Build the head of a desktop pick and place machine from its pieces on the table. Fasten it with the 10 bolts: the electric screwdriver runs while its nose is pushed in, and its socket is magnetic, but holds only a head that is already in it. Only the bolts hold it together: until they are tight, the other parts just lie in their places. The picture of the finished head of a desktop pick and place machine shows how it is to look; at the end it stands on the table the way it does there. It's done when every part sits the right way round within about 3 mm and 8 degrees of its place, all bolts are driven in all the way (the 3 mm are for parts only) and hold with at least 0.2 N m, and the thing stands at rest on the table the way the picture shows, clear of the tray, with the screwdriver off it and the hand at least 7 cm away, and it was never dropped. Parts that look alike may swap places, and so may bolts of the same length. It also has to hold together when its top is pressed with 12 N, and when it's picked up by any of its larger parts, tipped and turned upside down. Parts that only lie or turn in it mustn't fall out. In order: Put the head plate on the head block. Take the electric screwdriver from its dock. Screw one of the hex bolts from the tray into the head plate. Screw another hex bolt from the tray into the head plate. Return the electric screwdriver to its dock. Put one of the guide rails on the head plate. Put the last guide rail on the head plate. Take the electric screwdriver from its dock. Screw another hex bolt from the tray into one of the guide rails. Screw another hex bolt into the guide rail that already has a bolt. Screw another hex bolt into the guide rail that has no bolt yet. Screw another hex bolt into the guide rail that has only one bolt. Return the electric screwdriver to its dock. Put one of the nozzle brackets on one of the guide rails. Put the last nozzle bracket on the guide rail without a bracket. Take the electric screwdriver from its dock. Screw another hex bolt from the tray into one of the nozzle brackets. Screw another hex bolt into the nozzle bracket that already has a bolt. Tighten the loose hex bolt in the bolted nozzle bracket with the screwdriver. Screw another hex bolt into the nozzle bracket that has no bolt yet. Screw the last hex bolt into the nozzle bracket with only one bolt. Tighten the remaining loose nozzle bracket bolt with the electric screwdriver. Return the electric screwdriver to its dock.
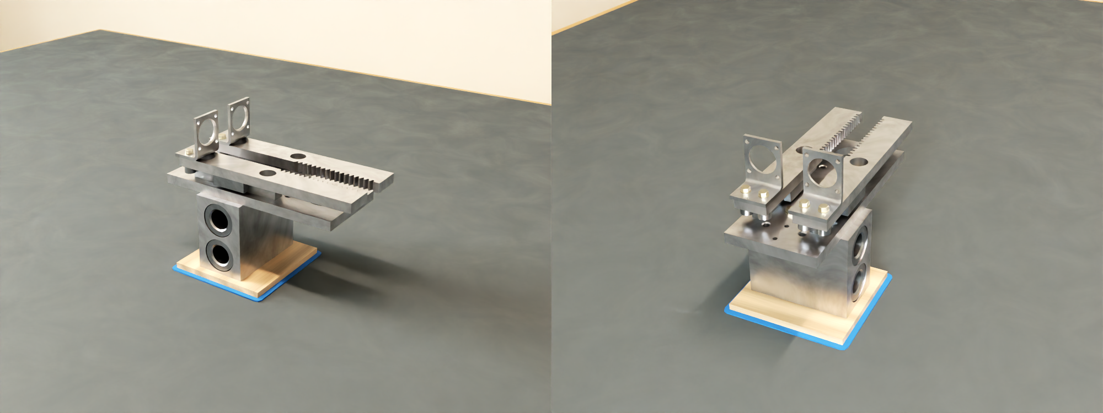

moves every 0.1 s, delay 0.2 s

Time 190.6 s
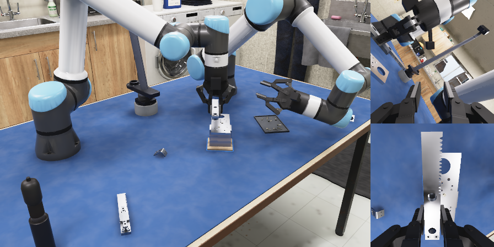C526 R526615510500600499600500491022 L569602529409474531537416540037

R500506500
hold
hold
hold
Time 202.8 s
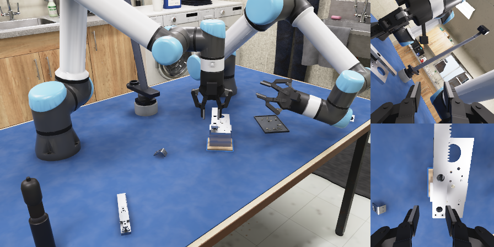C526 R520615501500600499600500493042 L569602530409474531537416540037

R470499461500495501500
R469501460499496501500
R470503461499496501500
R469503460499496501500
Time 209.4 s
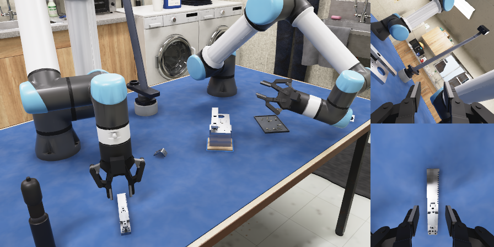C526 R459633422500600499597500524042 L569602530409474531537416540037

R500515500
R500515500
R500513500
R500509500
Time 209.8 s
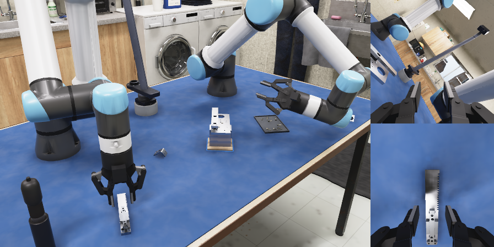C526 R459639422500600500597500524042 L569602530409474531537416540037

R500507500
R500504500
hold
R500500500500500500460
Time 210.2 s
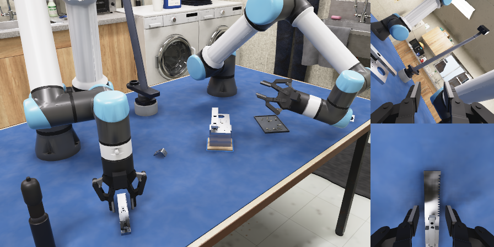C526 R459642422500600500597500524042 L569602529409474531537416540037

R500500500500500500460
R500500500500500500460
hold
hold
R500500500500500500460
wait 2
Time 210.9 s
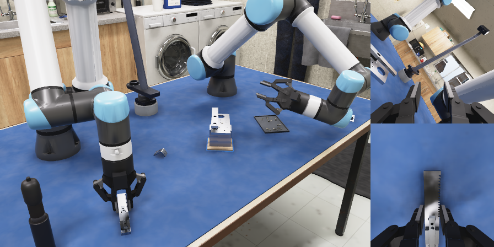C526 R459642422500600500597500524023 L569602530409474531537416540037

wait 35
R500500500 L500500499
R500497500 L499499495501501500500
R500493501 L497498489502501499505
R502486501500500499500 L494497481504501498500
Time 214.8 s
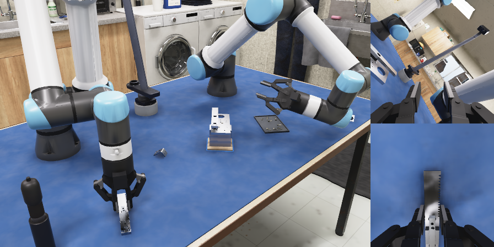C526 R459642422500600500597500524023 L569602529409474531537416540037

R505481504500501498500 L491496474506501498500
R512480512499501495500 L490495469508502498500
R520480520499502491500 L489495466508502498500
R528481527498503487500 L488495465508502498500
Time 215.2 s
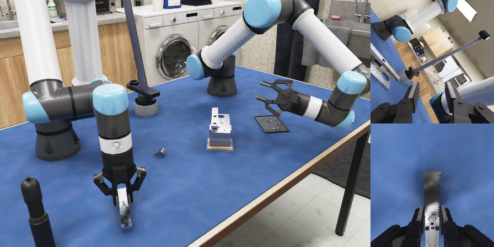C526 R460636424502600500597498523023 L566600520408475531535413533042

R533482532498504485500 L488495465508502498500
R535483534498504484500 L488495465509501498500
R535483534499504483500 L489495466509501498500
R535482535499504483500 L489495468508501499500
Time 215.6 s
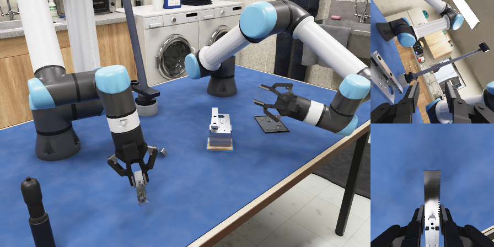C526 R473628436521598496596481519023 L561598504409475532533408521042

R536482535498504483500 L488495472507500499500
R536483535498504483500 L487495481505500499500
R536482535498503482500 L487495490504500500500
R536482535498503482500 L488497497
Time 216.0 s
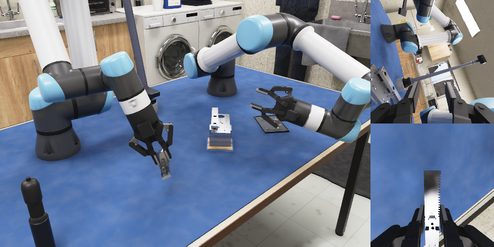C526 R489620451543590491590459514023 L556596491408475532529405511042

R535482535499504483500 L490498501
R535482535498504483500 L492498502
R536482535498503483500 L496499502
R535482534498503483500 L499499501
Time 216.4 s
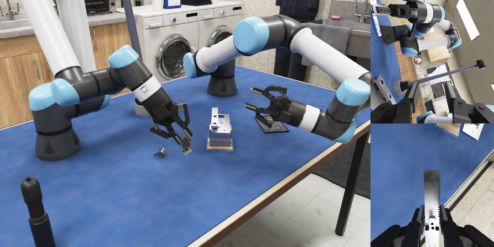C526 R504612467563577485578438510023 L551594490409474531530405508042

R535482534498503483500
R535482534498503482500
R536482535498504482500 L500500500
R536481535498504482500
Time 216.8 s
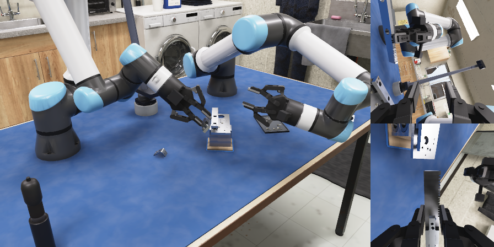C526 R519604482578559479562422509023 L550594491409474531530405508042

R535482535498504483500
R533483533498503484500
R528485528498503486500
R519490520498502490500
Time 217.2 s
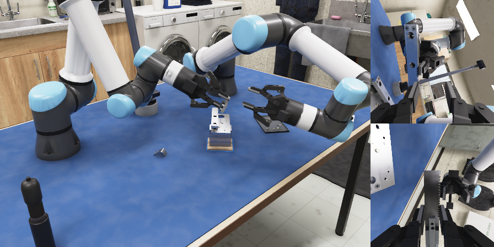C526 R534596497588538472542409508023 L550594491409474531530405508042

R512494512499501493500
R506497505
hold
hold
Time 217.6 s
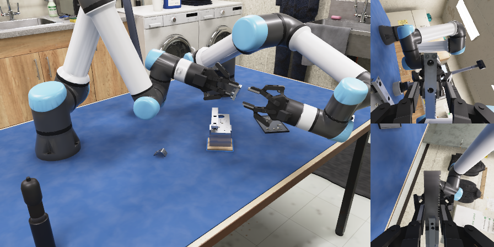C526 R542592505592526469530405508023 L550594491409474531530405508042

hold
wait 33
L499500500
L497499501
L495498502
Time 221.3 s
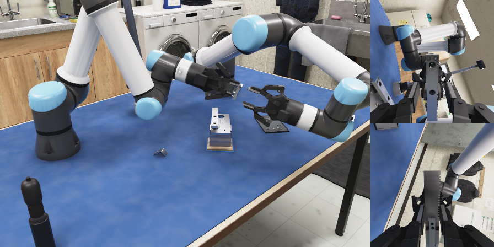C526 R542592505592526469529405508023 L550594491409474531530405508042

L491497503
L488497504
L487497505
L488496505
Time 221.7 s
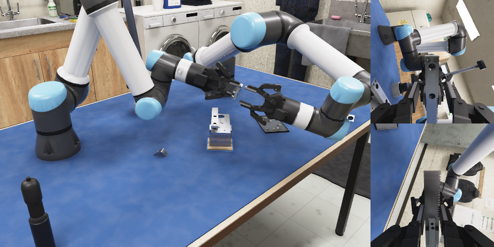C526 R542592505592526469529405508023 L547593492409474531530405508042

L491497503
L494498502
L497499501
L499500500500500500460
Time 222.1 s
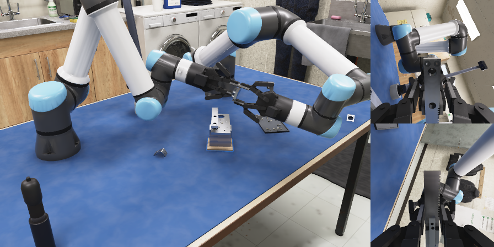C526 R542592505592526469529405508023 L542592494409474531530405508042

L500500500500500500460
L500500500500500500466
R500500500 L500500500
hold
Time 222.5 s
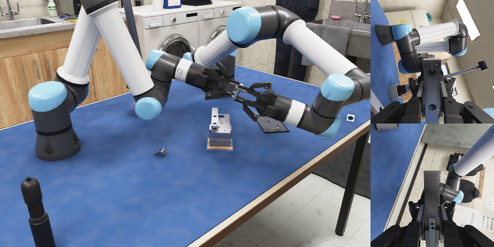C526 R542592505592526469530405508023 L542592494409474531530405508022

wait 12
R500500500500500500515
R500500500500500500513
hold
hold
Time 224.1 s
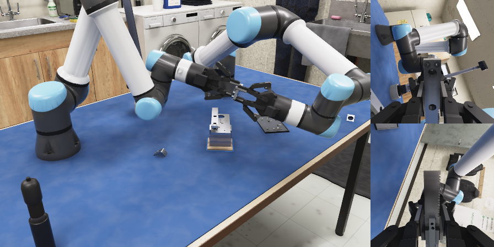C526 R542592505592526469529405508035 L542592494409474531530405508022

hold
R498499501
R494498502
R487497503
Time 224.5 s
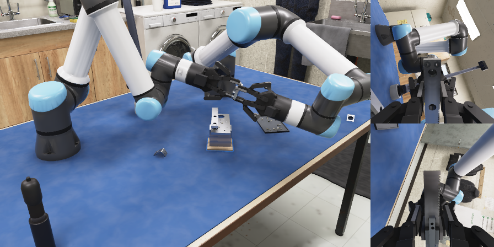C526 R542592505592526469529405508036 L542592494409474531530405508022

R480495505500500501526
R475494500501500502500 L500500500500500498500
R471495491502501504500 L499501501500499495500
R469496480503501507500 L498503503499498491500
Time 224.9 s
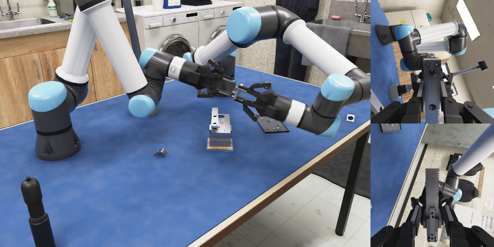C526 R533590506591527469530405508062 L542592494408475531529405508022

R468497471504501509500 L498505504498498487500
R467498465504501511500 L497506504497498484500
R467498463505502512500 L497506505497498482500
R467498463505502512500 L497506505498497481500
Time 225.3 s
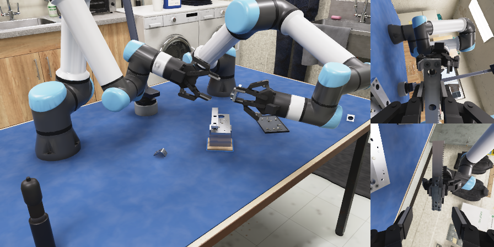C526 R519589494587539470541409503062 L541594495405491529513401511022

R467498463505502511500 L498506504498497481500
R466498462505502511500 L498506505497497481500
R467498462504502512500 L498507505497497481500
R466497462504502512500 L498506505497497481500
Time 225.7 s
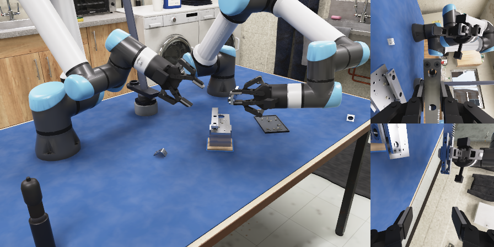C526 R505588478579554472555417496062 L540597497405517525486402514022

R467497463505502512500 L498506505497497481500
R466497462505502512500 L498506505497497481500
R466498462505502512500 L498506506498497481500
R466498463504502512500 L497506506498497481500
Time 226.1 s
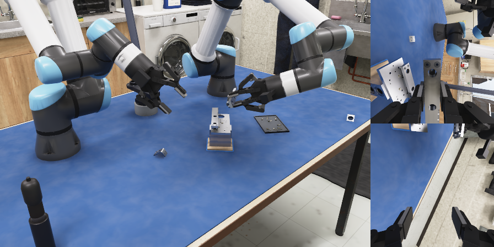C526 R490587461569568474568427489062 L539600499412543520460410516022

R466497462504502512500 L497506506497497481500
R466498462505502512500 L498506505497498481500
R467499463505502512500 L499506505498498482500
R467499463505502512500 L498506505498497482500
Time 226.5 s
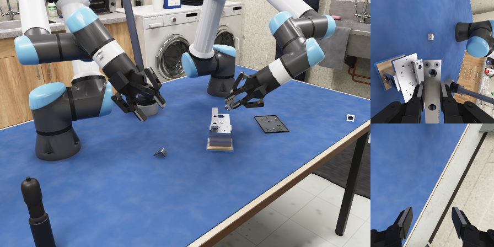C526 R476586445556580478578440483062 L539603502426566514436425517022

R466499463505502512500 L498506505497497482500
R466499462505502512500 L498506505497497481500
R467499462504501512500 L499507505498497481500
R468499462504501512500 L498506506498498482500
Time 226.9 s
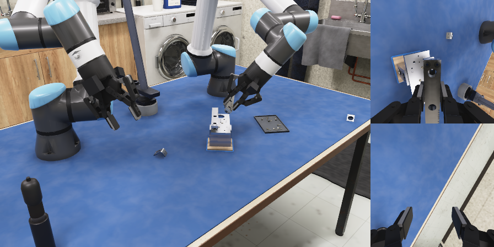C526 R461585428542589483586455477062 L538606504445583509418445516022

R468498462505502512500 L499506506498498482500
R467498462505502512500 L499506505498498481500
R467499462504501511500 L498506505498498482500
R466499461504502511500 L498506505498498482500
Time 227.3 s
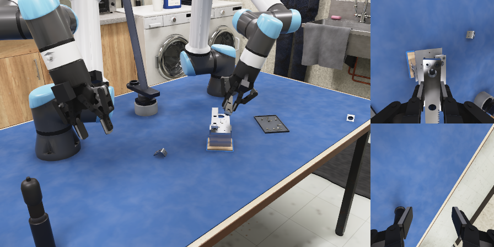C526 R446584412527596489592471473062 L537609506469595504406469514022

R467498462504502512500 L499506505498498483500
R468499463504501512500 L499507504498498485500
R469500464504501511500 L499509503498498489500
R475501470504501509500 L499511503499499494500
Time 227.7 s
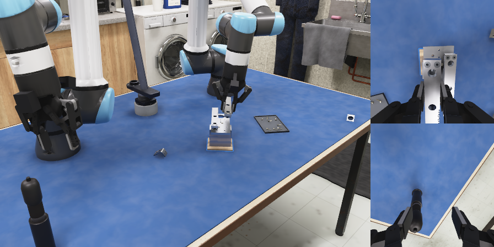C526 R431583396511599495595488470062 L537612508493600500401493511022

R482503477502501507500 L499512502500500497500
R490506486501501505500 L500510500
R496508493 L500507500
R499508498 L500503500
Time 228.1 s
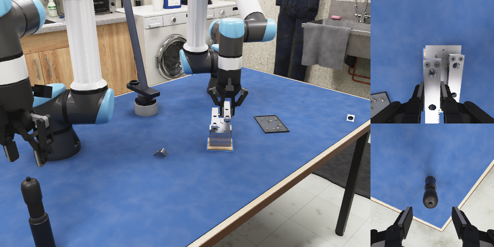C526 R423584386501600500595499468062 L537617509499600499400499510022

R500505500 L500501500
R500503500
hold
hold
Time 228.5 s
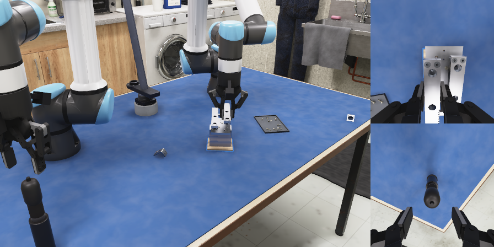C526 R422587385500600500595500468062 L537618509499600499400499510022

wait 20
L500500500
L500501500501500499500
L500503500
L500504500
L500505500
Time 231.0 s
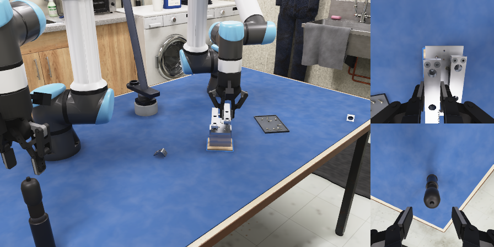C526 R422587385500600500595500468062 L537618509500600500400500510022

L500506500
L500507500
L500506500
L500504500
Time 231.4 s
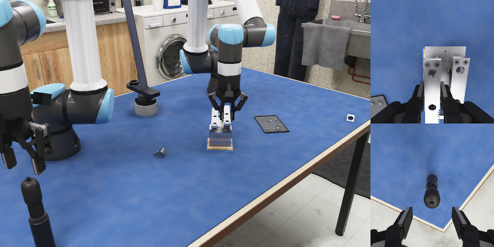C526 R422587385500600500595500468062 L537621509500600500400500510022

L500503500
L500502500
hold
hold
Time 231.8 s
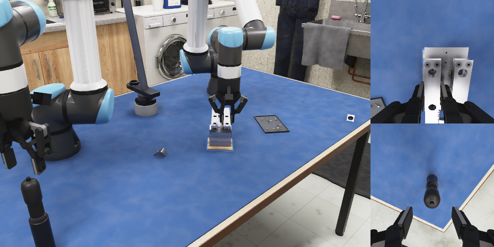C526 R422587385500600500595500468062 L537622509500600500400500510022

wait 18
L500502500501500500514
L500502500501500500505
hold
hold
hold
hold
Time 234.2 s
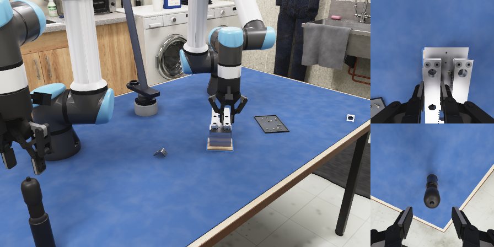C526 R422587385500600500595500468062 L537622509500600500400500510027

hold
hold
hold
hold
hold
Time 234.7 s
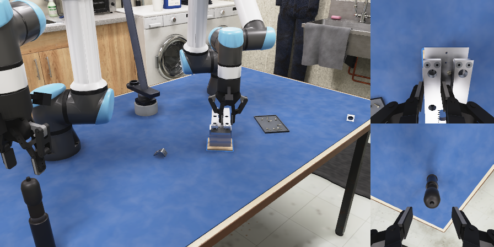C526 R422587385500600500595500468062 L537622509500600501400500510028

hold
hold
hold
hold
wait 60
